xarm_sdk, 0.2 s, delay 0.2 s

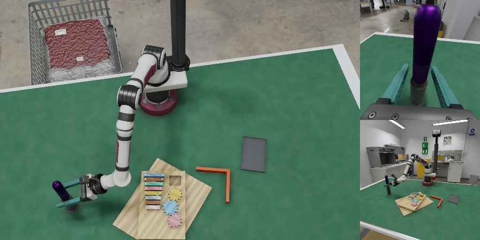R 423 -396 120, 0 -93 -37, -100 0 0, 52. Camera 978 -49 1504, -50 7 -87, 16 99 -1
arm.set_servo_cartesian([422.6, -395.6, 119.9, -179.8, -68.5, -90.4])
arm.set_gripper_position(548)

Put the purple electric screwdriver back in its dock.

arm.set_servo_cartesian([422.3, -353.8, 136.7, -179.9, -68.3, -90.3])
